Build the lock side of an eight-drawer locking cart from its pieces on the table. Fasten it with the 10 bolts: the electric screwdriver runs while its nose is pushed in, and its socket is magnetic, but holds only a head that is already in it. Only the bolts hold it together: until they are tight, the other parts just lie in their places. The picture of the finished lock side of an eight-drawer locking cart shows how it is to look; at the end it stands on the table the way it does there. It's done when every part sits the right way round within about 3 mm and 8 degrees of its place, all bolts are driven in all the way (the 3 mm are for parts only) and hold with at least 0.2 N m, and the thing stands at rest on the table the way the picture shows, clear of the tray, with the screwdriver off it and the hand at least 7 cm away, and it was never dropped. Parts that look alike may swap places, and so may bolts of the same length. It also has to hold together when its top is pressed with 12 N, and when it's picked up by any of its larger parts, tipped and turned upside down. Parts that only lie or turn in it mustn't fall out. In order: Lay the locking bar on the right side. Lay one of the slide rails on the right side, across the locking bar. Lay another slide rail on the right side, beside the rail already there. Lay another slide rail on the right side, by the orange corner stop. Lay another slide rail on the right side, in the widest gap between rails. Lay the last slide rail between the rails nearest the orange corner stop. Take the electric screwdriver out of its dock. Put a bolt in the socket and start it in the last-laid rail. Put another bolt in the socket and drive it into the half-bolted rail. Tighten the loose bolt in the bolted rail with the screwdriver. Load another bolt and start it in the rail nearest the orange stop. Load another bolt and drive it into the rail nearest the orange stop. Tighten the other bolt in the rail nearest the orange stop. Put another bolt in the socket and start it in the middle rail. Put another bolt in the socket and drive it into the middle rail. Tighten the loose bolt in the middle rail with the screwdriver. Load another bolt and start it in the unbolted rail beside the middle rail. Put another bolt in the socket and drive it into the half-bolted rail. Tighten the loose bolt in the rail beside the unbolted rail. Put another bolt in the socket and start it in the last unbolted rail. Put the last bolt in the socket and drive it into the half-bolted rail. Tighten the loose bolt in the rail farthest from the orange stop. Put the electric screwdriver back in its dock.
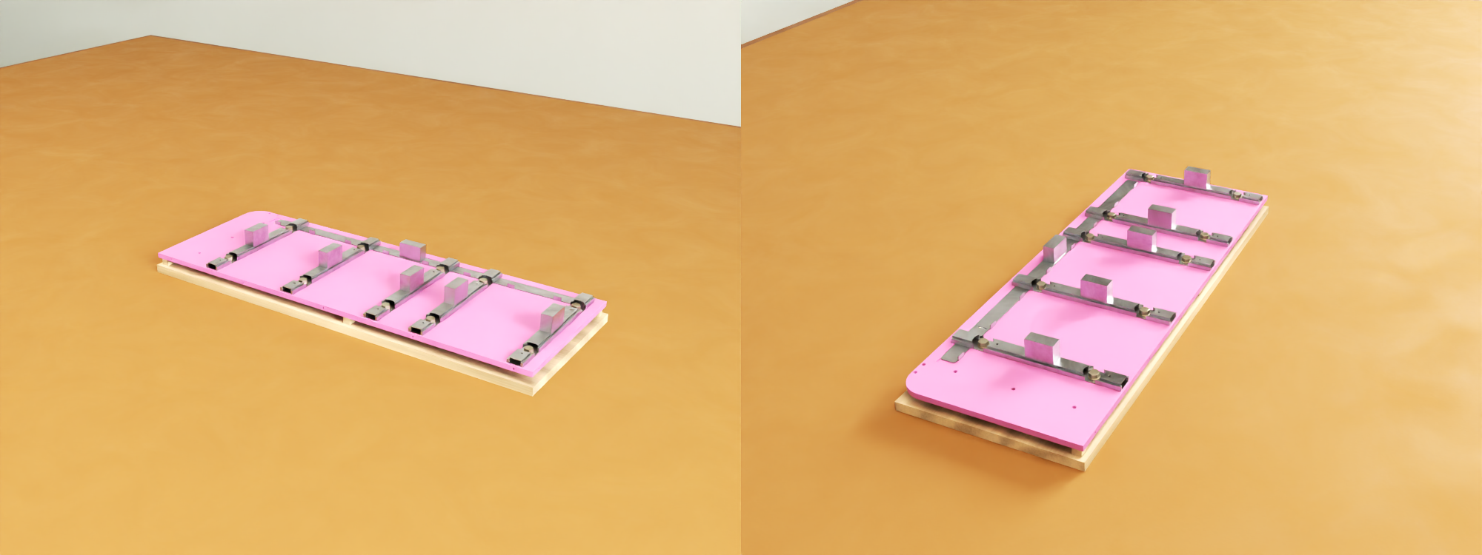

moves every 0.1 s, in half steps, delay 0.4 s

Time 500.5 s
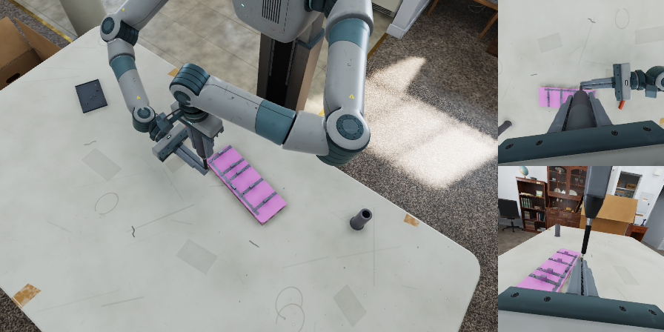C562 R473735371576526441439499421001e395697490 L473700371500600501421500562037e553645348

hold
hold
hold
hold
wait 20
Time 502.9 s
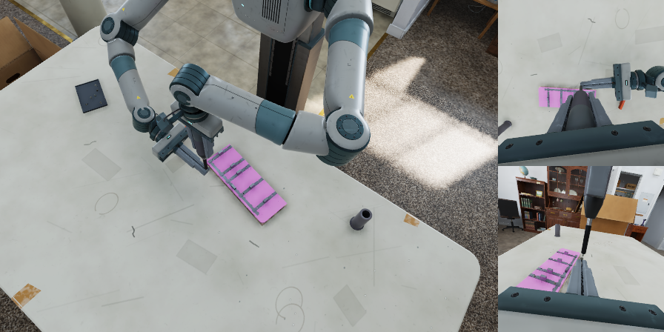C562 R473735371576526441439499421001e395697490 L473700371500600501421500562037e553645348

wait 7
R500498504 L501492502
R492498509 L504484502
R484500516 L504478502
R473500525 L503478505
R469502530 L504488511
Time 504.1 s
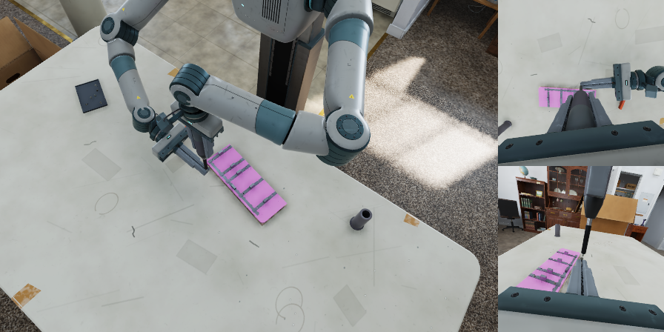C562 R473735371576526441439499421001e395697490 L473700371500600501421500562037e553645348

R474502527 L510504525
R489502525501496502500 L517520546
R508506534504492507500 L528538569
R530512552507486512500 L538552589
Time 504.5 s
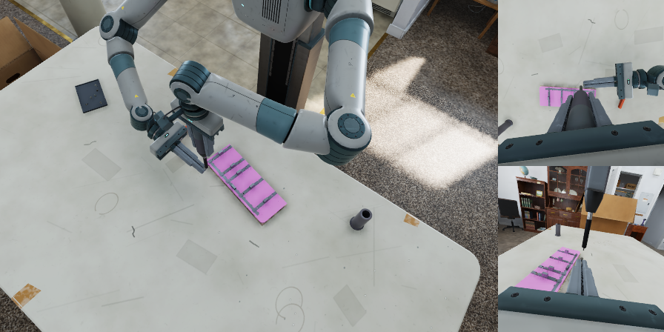C562 R469736374576526441439499421001e394697493 L473698371500600501421500562037e553644347

R549518578511478519500 L544560604
R563522598514472524500 L547564609
R568526606515470526500e465426476 L546564612
R562530600515470526500 L545560606
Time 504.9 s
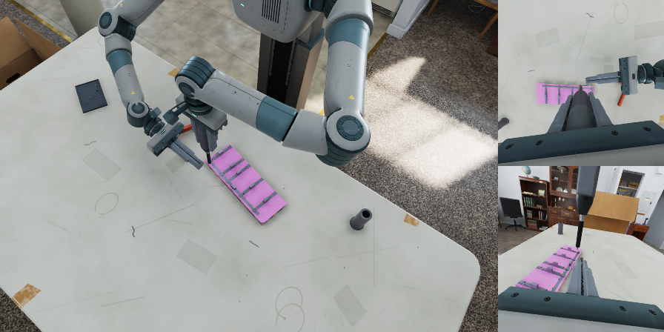C562 R469737379577529444441499419001e392696496 L477703380500600500421500562037e554647348

R550538582514474520500 L540554593
R534544559511482515500 L530550573
R520548535 L521548548
R509544516502494503500 L511546526
